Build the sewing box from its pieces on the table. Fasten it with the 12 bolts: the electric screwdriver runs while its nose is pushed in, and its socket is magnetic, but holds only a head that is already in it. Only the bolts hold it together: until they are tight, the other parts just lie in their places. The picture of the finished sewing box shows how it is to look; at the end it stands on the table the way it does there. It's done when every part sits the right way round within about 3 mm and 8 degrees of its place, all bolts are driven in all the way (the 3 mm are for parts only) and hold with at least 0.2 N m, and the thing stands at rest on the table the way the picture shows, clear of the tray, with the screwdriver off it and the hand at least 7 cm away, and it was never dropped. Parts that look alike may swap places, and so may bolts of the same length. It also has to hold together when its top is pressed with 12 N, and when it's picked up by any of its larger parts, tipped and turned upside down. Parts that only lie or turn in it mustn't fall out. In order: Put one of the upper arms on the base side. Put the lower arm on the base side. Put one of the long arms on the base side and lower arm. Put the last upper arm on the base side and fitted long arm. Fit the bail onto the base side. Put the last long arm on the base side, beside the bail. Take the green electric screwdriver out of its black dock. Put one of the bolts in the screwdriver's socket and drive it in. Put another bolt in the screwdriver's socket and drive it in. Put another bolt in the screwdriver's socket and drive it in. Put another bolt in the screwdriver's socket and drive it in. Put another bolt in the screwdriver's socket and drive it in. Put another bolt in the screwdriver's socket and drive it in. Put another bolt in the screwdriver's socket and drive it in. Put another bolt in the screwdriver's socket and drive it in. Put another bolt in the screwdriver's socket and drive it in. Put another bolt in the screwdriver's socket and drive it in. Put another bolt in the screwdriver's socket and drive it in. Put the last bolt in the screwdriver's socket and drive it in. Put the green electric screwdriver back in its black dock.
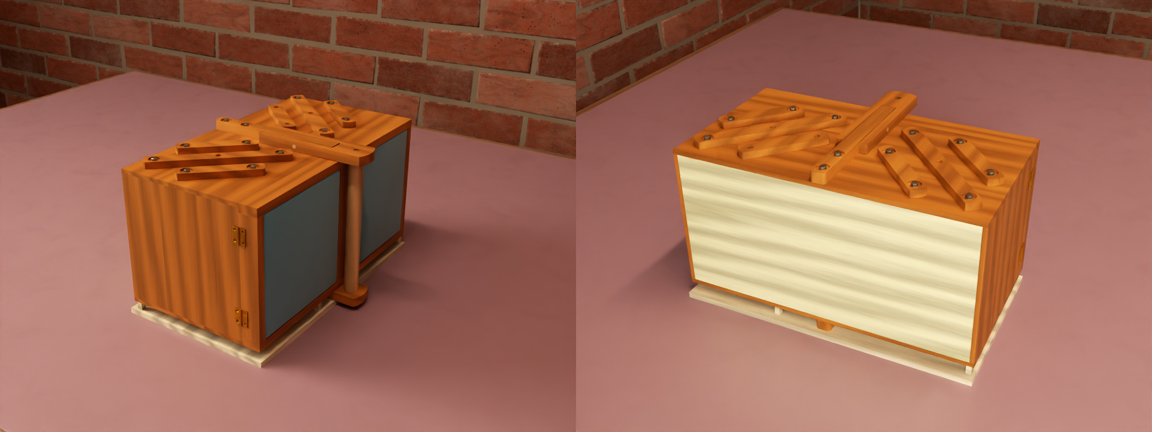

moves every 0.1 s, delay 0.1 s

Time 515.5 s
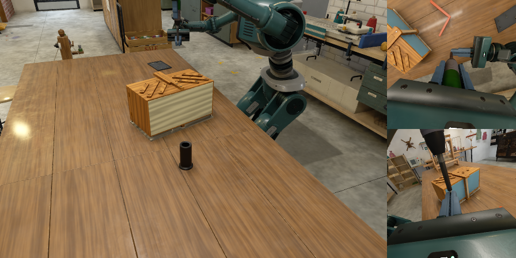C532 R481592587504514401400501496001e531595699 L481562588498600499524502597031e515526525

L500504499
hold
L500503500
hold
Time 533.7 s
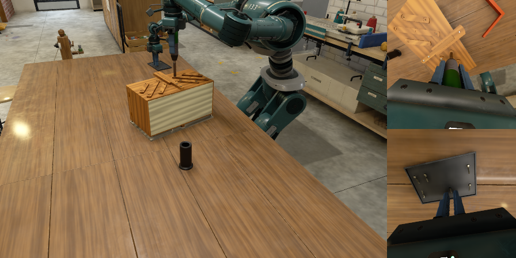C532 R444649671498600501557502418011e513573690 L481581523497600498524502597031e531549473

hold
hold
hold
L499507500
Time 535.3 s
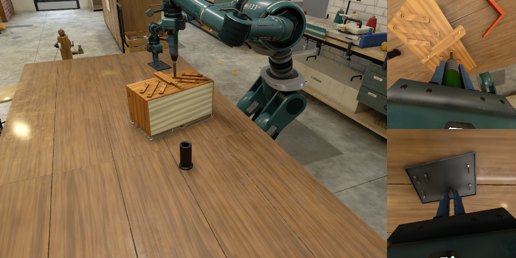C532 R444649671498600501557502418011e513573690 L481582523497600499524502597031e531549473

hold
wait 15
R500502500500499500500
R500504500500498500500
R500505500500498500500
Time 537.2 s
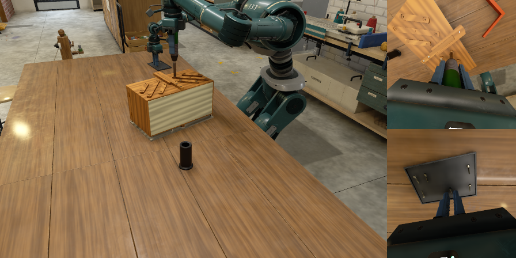C532 R445650671498600501558502418011e513574690 L481582523497600498524502597031e531549473

R500505500500498500500
R500506500
R499506499
R499505499
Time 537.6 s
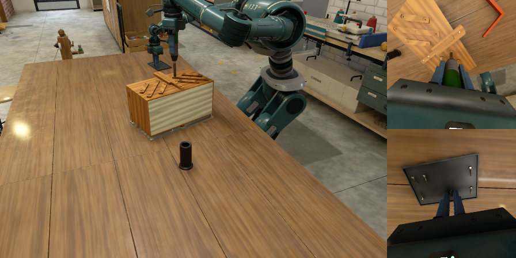C532 R445652671498600501559502420011e513574690 L481582523497600498524502597031e531549473

R500505500
R500500500
hold
R499501500
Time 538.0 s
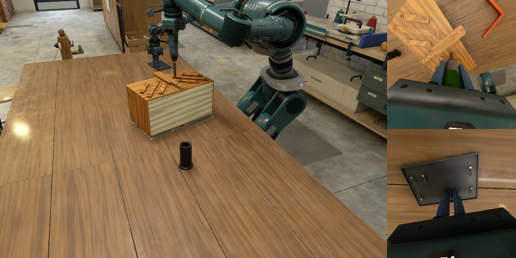C532 R445652671498600501559502420011e513575690 L481582523497600498524502597031e531549473

hold
hold
hold
R499500500500500500489
hold
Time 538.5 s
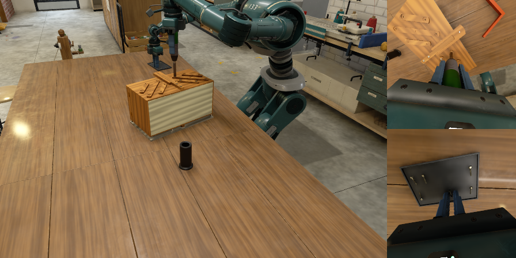C532 R445652671498600501559502419011e513575690 L481582523497600498524502597031e531549473

hold
hold
R500501500
hold
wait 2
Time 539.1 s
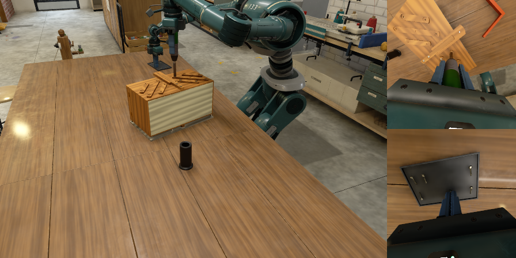C532 R445652671498600501559502419002e513575690 L481582523497600498524502597031e531549473

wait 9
R499498500 L499506500
R499493500 L499504500e502498498
R501486496 L500501500
R504479491 L500497500e503492499
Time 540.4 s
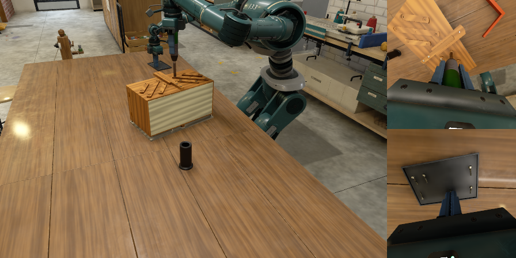C532 R445651671498600501559502419002e513574690 L481582523498600499524502597031e531549473

R506480488499496500500 L500494500
R506486488497492500500 L500491500e502489501
R508489484494485500500 L500483502e502483503
R511487478492477501500 L500480504e502480505
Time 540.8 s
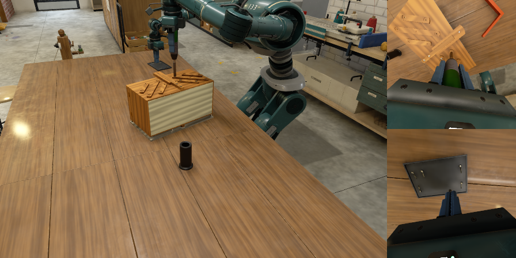C532 R447643667498600499564501423002e515571693 L481579523498600499524502597031e532545473

R512485474490471502500 L501481510e500479508
R512485473489468503500 L501484519
R511486475488468505500 L500488528
R511487475488468507500 L500491531
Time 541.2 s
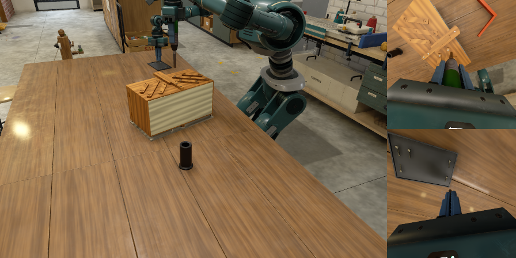C532 R452636655498598482592495461002e518570697 L481571529497600499524502597031e529536479

R511488477488468508500 L500492531
R510489477488468509500 L500492531e489489520
R509489478488469511500 L500492531
R509489480488470512500 L501492532
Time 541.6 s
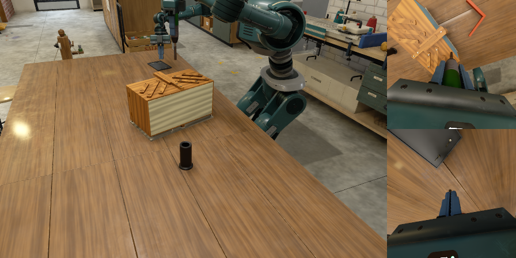C532 R456631645499593464599505509002e521571700 L481568543498600499524502597031e524532488

R509489480488470514500 L501491532
R509488481488471515500 L500490532
R509488482488472516500 L500490532
R509488482488472518500 L501491532
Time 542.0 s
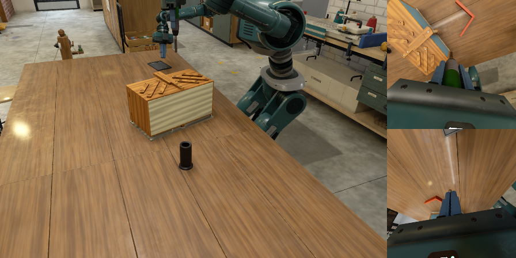C532 R460627638499586449586527544002e524572701 L481564555498600499524502597031e521529496

R509488482488473519500 L501491532
R508487481488474520500 L502491532
R508487481488475521500 L502491532
R509488481488476522500 L501492531
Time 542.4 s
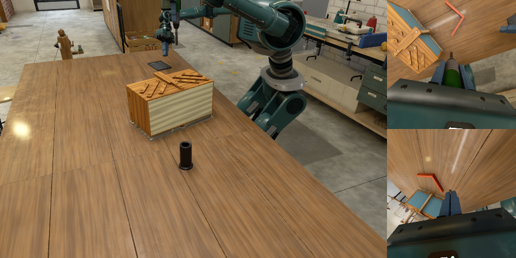C532 R463621629500575434551556565002e526574703 L481561570498600499524502597031e517526508

R509488482488477523500 L501492529
R509488482488478524500 L500492526
R509487482488479526500 L500493521
R510487482488480527500 L500495516
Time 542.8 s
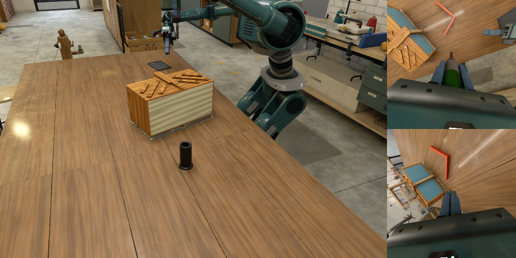C532 R466616621501563422504578563002e529577704 L481557583498600499524502597031e516524520

R510487482488481527500e505506502 L500496512
R509487481488482528500 L500498508
R509487481488484529500 L500499504
R509487479488485529500
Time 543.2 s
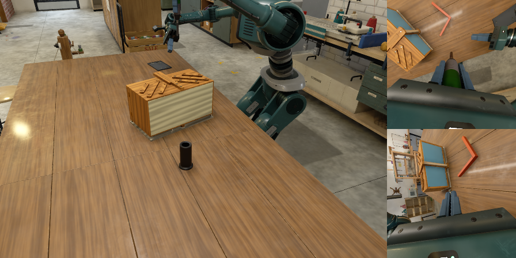C532 R469610612502548413455579542002e531581705 L481556588498600499524502597031e516523526

R510486479488486530500
R510485478488487530500
R511484477488489531500
R512483476488491531500
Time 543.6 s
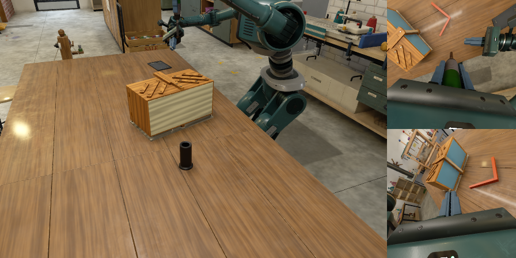C532 R474602601503531405414550514002e533588702 L481556589498600499524502597031e516523526

R513483475488492530500
R512483476489494528500
R510486480492496522500
R507490487495498514500
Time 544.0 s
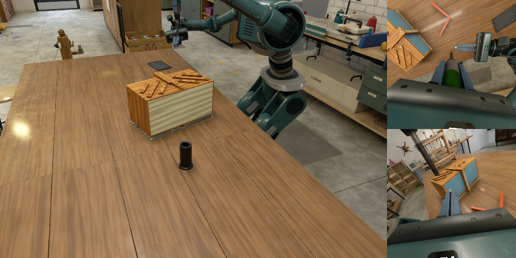C532 R479594591503517402401514499002e533594699 L481556588498600499524502597031e516523526

R504494493497499507500
hold
hold
hold
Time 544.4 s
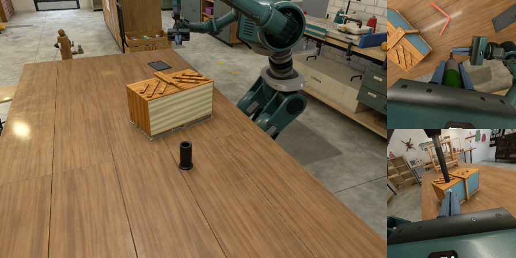C532 R481591588503513401400500497002e533597698 L481556588498600499524502597031e516523526

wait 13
L500501500
L500506500
L500510500
L501511500
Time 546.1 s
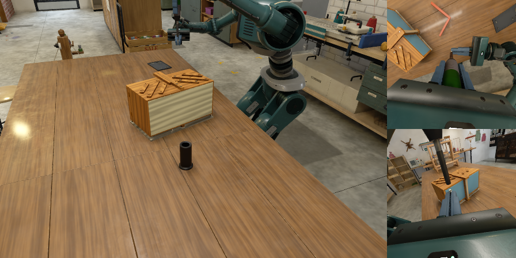C532 R481591588503513401400501497002e533597698 L481558588497600499524502597031e516524526

L501510500
L500507500
L500505500
L500505499
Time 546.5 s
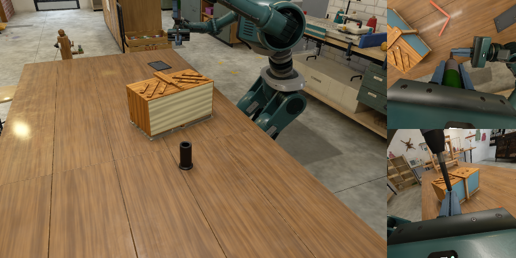C532 R481592588503513401400501497002e533597698 L481562588498600499524501597031e515526525

L501506499
hold
L500504500
R500497500
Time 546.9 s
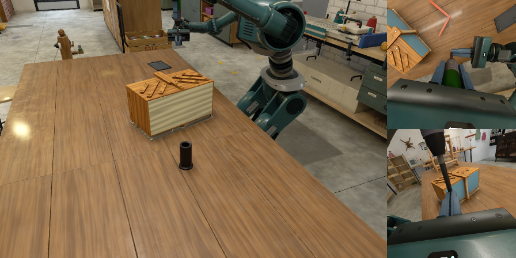C532 R481592588503514401400501497002e533597698 L481563588497600499524501597031e515526524

hold
hold
L500502500
L500500501
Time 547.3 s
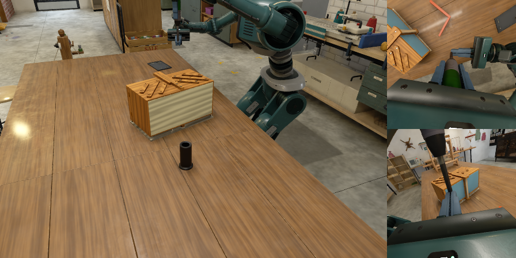C532 R481592588503514401400501497002e533597698 L481563588498600499524501597031e515526524

L500498501
hold
hold
hold
hold
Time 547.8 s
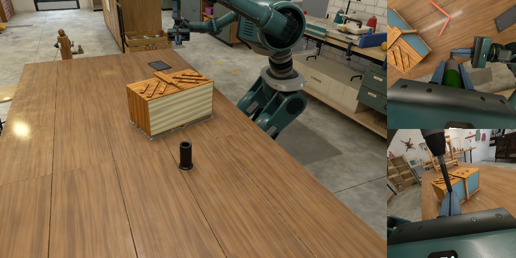C532 R481591588503513401400501497002e533597698 L481562589498600499524502597031e515526525

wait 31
R500500500500500500515
R500500500500500500506
hold
hold
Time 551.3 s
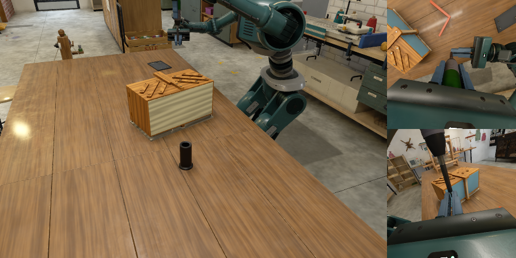C532 R481591588503513401400501497005e533597698 L481562589497600499524502597031e515526525

R500501499500500500506 L500499500
R500503499 L500496500
R500505500 L501492500
R500506501 L501486500
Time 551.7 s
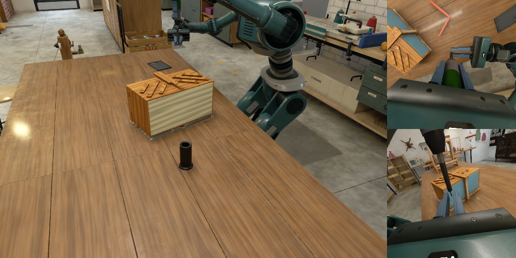C532 R481592587503513401400501497011e533597698 L481561589498600499524502597031e515526525

R500504505 L501481500e506487504
R499502512 L500479498e509482503
R498501521 L501484491
R496503531 L502495480e505494481
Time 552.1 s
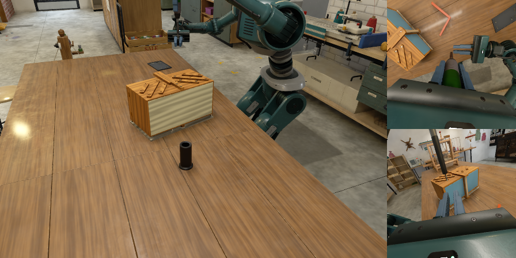C532 R480594591503513401400501497011e534597698 L481554588497600499524502597031e517521526

R494504532500500498503 L504503471
R495506523502500494500 L504507467
R494509517505502488495 L504509466
R490512520508504479500 L504510465
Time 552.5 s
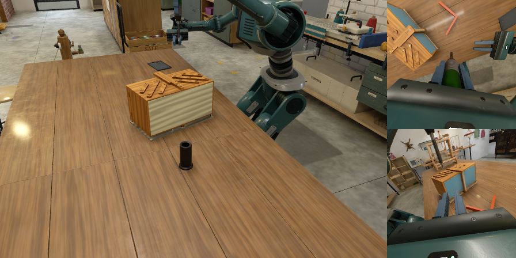C532 R478596603503515401400507498014e539594703 L483556575497600499524501597031e519520515

R489515524510506472500 L505509466
R489515525511508469500 L505508466
R490515524511509468500 L505508466
R490514522512511468500 L506508465
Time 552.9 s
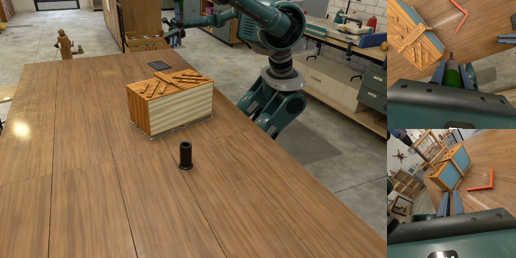C532 R473603613503529404412547511009e539588706 L485560560497600499524502597031e522523500

R491514521512513469500 L506508465
R492514521512514469500 L506507466
R492514520512515469500 L505508467
R492514519512516471500 L504509467e516507475
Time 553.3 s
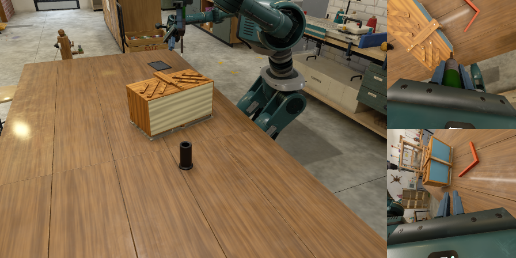C532 R469611624502546411453579540009e537581708 L488564543497600499524502597031e529529484

R492513519512518471500 L504509470
R493512519512519472500 L503508475
R492511519512520473500 L502510482
R492511519512522474500 L501513488
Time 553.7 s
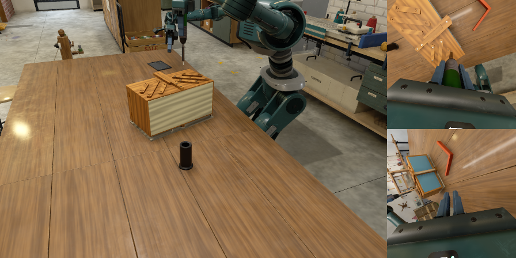C532 R466617633501561421503579561009e535578708 L489569532497600499524502597031e534532475

R492511518512523475500 L501512493
R492511519512524475500 L501509498
R492510518512525476500 L501505500
R493510519512526478500
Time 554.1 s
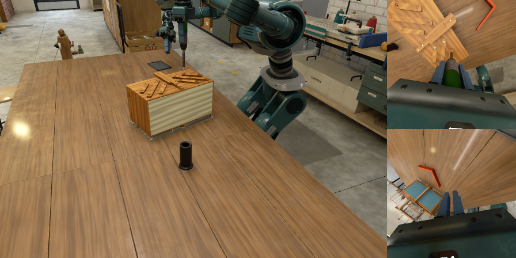C532 R464621641500572431547561564009e533576707 L490573530497600499524502597031e535534473

R493510519511526479500
R493510520511527480500
R493510520512529482500
R493510519512530483500
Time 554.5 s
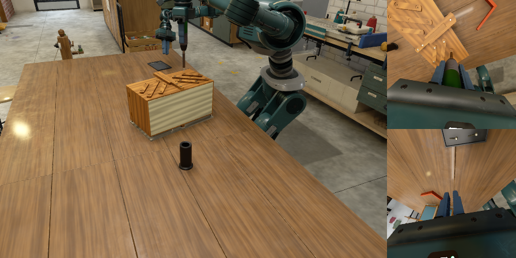C532 R461626650499583445584531545009e531574706 L490574530497600499524502597031e535535473

R493510519512530484500e493494497
R492510520512530485500
R492510521512531487500
R492510522511532488500
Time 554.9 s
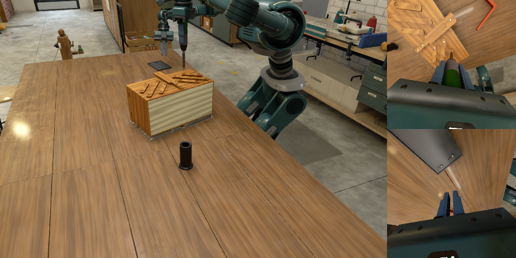C532 R459630658498592462600504505009e528572705 L490574530497600499524502597031e535535473

R492511522511533490500
R491512522512533491500
R491513523512533492500
R490513524512533494500
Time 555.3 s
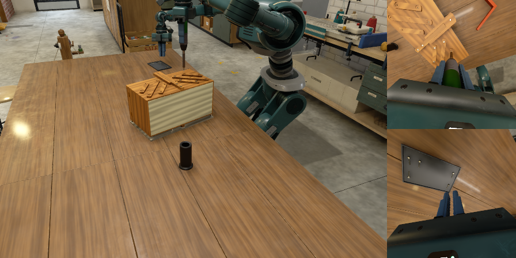C532 R455635668498598479589493456009e525572703 L490573530497600499524502597031e535535473

R490513526511533496500
R489513527511532497500
R489512525509527498500
R492510519506519499500
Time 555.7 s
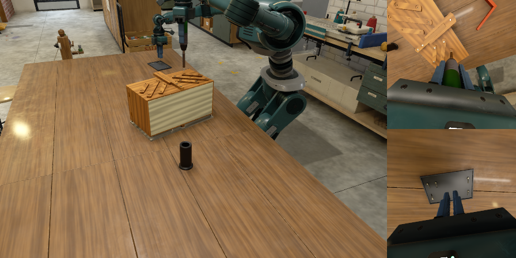C532 R450641679499600497558498418009e522572699 L490573530497600499524502597031e535535473

R494510514504511500500
R494514513
R495516512
R497515507
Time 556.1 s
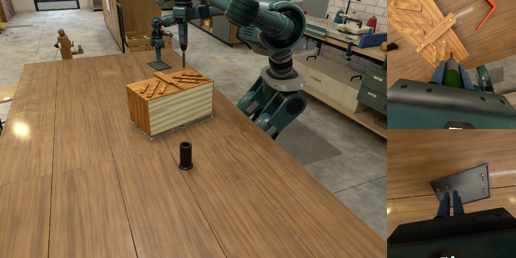C532 R447646685499600502546502411009e519574697 L490574530497600499524502597031e535535473

R500510502
R500505501
R500501501
hold
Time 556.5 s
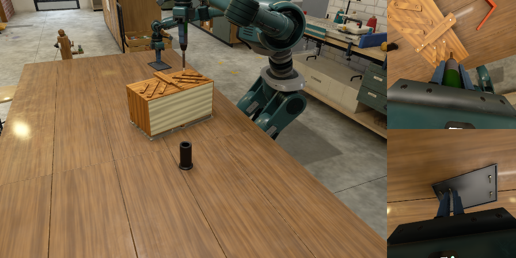C532 R447650686499600502546502411009e518576695 L490574530497600499524502597031e535535473

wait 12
L500500500
L501502500
L502504499
L501505500
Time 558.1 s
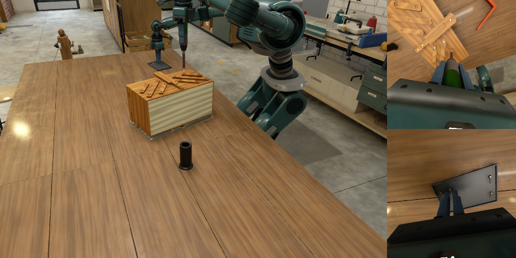C532 R447650686499600502546502411009e518576695 L490574530497600499524502597031e535535473

L500505500
L501505500
L501505500
L500505501
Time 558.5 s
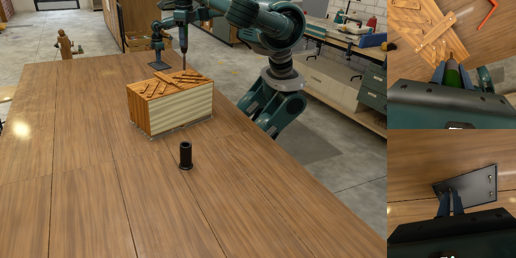C532 R447650686499600502546502411009e518576695 L490577530497600499524502597031e535537472

L500499500
hold
hold
hold
